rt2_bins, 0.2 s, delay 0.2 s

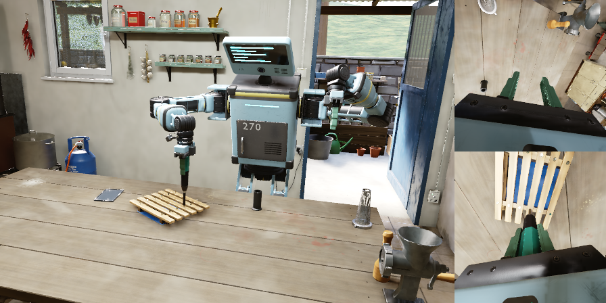R 510 -267 206, 0 -1 -100, -100 6 0, 29. L 456 331 441, 42 0 -91, 91 0 42, 44. Base. Camera 1877 246 691, -94 -22 -26, -24 97 3

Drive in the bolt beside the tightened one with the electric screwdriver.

0 128 128 128 128 128 128 254 128 128 128 128 128 128 154 128 128 128
